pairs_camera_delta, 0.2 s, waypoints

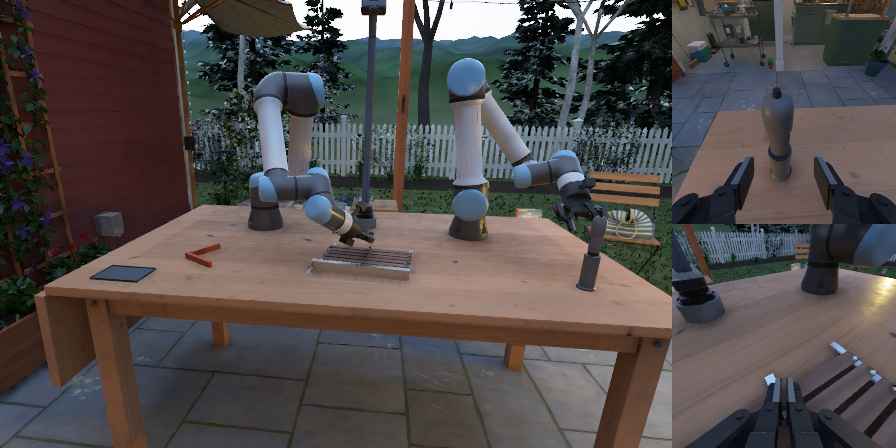R 110 49 1294, 59 34 73, 72 20 -67, 4. L 716 10 1080, -15 79 -60, -99 -6 16, 63. Camera 470, 1 -96 -28

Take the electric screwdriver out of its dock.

R: position x=+0 y=+0 z=+0 grip=+3 | L: position x=+0 y=+11 z=-12
